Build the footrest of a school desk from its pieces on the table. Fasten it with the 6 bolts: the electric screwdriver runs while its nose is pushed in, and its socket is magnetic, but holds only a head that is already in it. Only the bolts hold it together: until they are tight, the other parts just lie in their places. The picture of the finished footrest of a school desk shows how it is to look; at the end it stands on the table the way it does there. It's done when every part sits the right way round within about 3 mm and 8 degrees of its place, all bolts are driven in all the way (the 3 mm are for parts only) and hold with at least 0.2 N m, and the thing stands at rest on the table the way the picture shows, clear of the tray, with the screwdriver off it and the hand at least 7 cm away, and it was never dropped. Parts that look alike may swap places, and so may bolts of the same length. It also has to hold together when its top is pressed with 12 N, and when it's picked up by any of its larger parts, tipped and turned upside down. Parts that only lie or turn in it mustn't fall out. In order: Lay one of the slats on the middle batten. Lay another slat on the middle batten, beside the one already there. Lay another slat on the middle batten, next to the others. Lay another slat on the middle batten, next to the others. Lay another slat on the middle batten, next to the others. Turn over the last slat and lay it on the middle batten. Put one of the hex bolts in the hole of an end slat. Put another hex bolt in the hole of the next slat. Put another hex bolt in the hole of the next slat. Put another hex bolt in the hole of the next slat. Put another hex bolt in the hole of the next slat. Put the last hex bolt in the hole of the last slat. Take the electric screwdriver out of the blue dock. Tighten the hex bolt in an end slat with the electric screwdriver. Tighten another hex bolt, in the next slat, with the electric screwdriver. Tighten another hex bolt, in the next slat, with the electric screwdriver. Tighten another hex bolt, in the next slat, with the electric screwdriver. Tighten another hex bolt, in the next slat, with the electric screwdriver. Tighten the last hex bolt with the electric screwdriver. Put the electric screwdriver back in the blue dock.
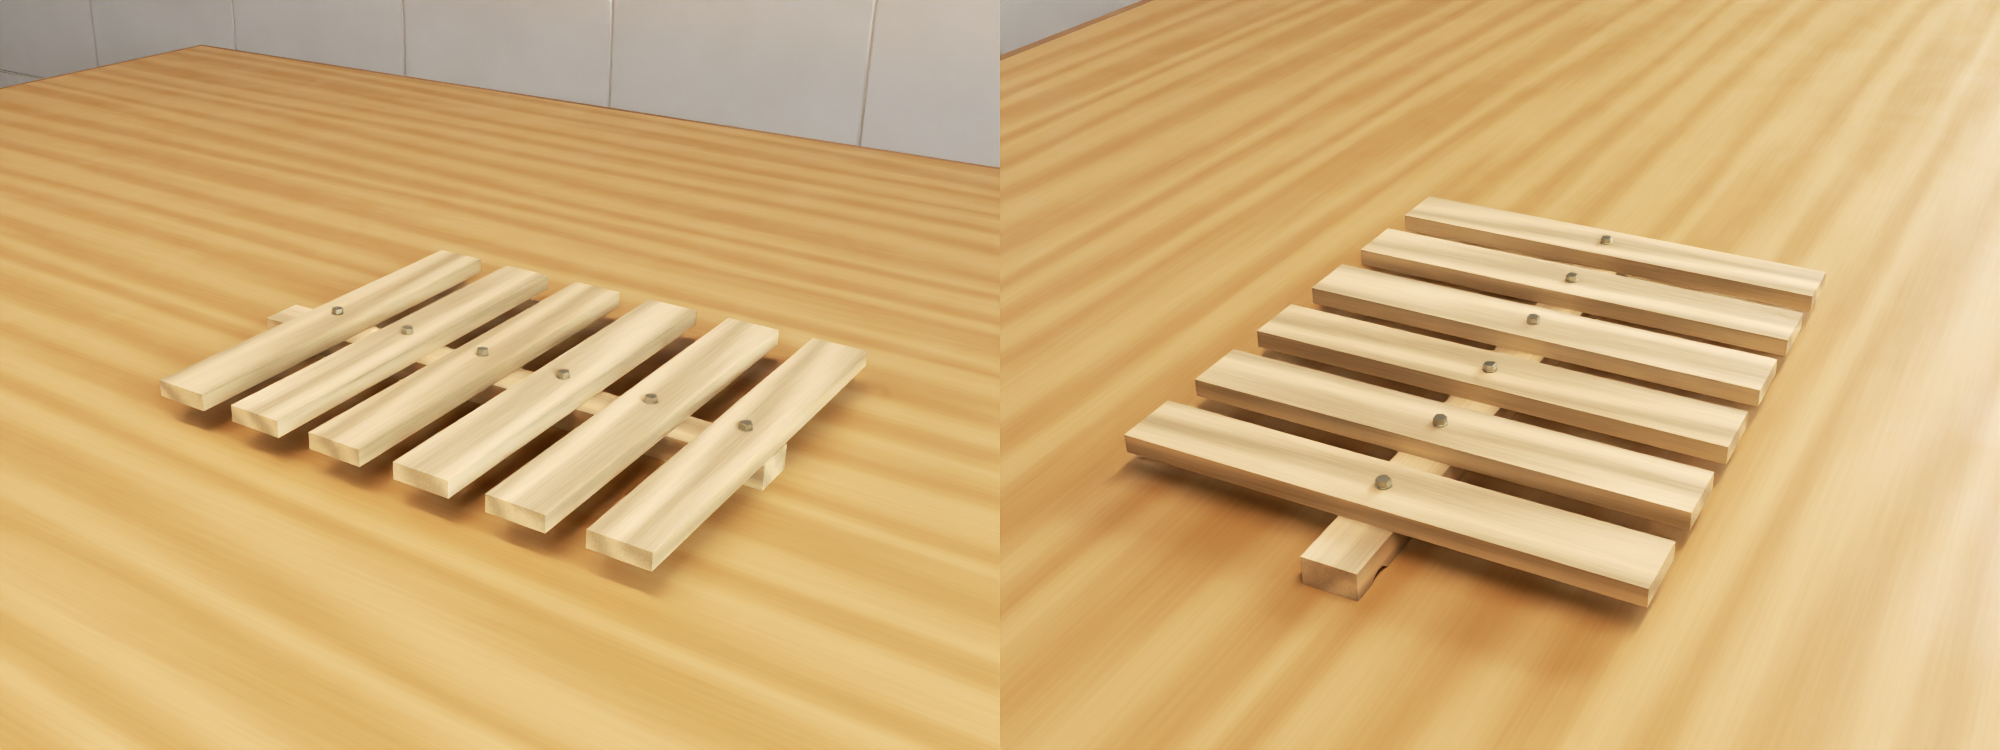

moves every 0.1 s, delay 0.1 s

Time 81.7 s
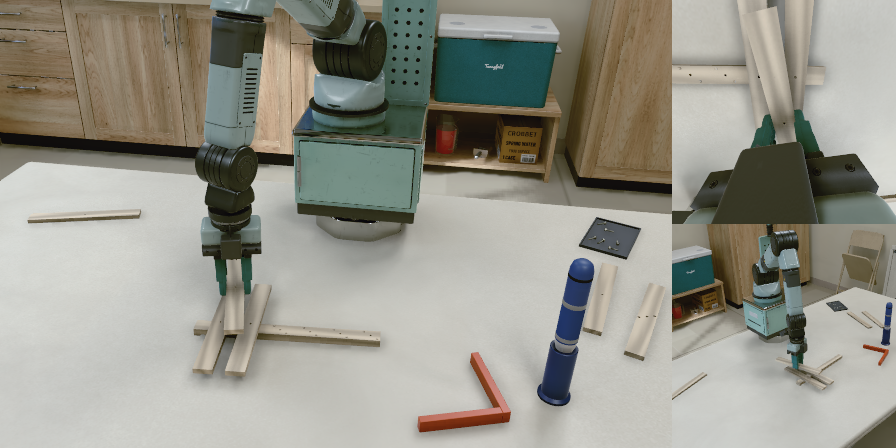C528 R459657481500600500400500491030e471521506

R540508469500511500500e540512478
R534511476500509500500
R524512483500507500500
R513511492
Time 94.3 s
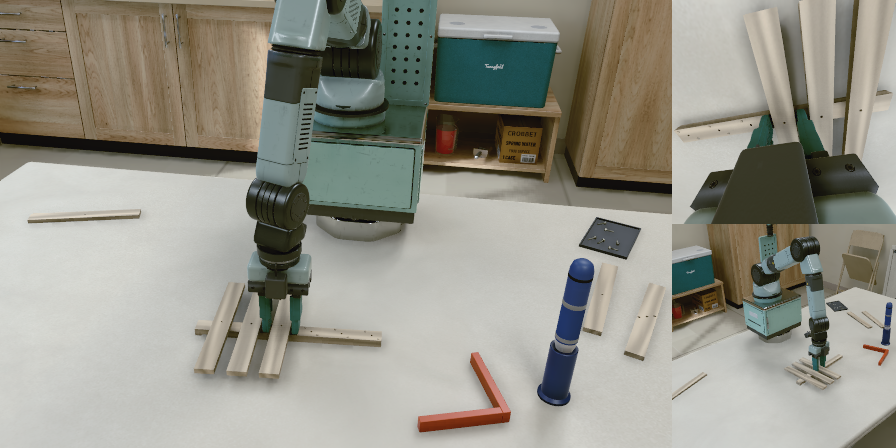C528 R478665468500600500400500509037e490530494

R486483507500504500504
R474484514500507500500
R464488519500510500500
R455491524500512500500
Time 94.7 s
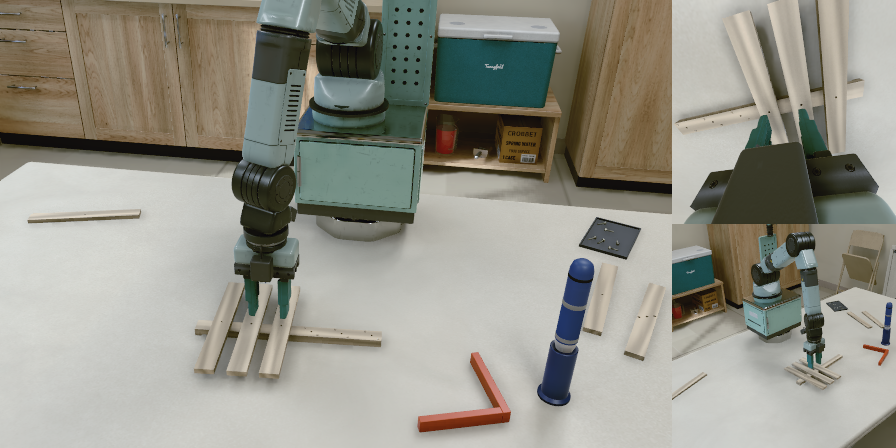C528 R470659472499600500401500515041e487525498

R451493526500514500500
R451495527500514500500
R451496528500514500500
R453497529500514500500
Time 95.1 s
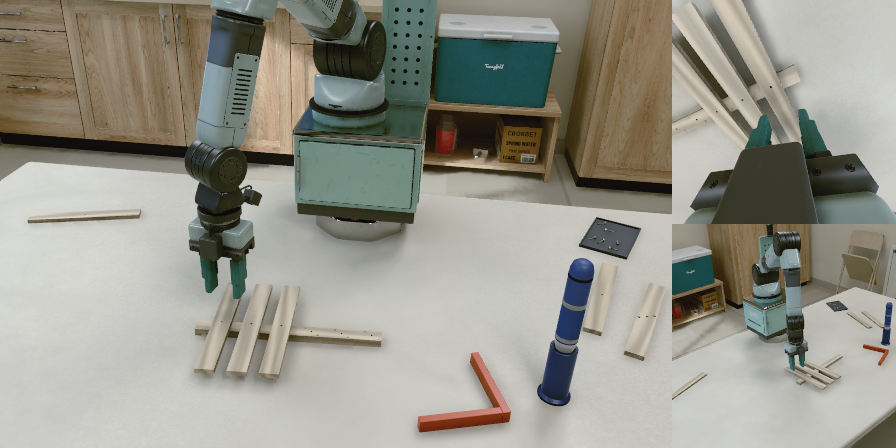C528 R448656484500600500407500536041e470522507

R452497530500514500500
R451498532500514500500
R454498531500514500504
R454499534500515500500
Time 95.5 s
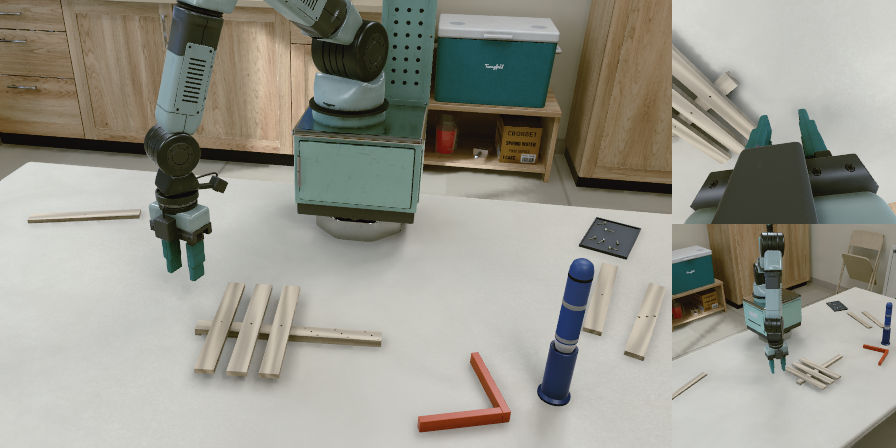C528 R431655495500600500415500552041e460522513

R457499533500514500500
R455500535500514500500
R455500538501514500500
R455501540500514500500
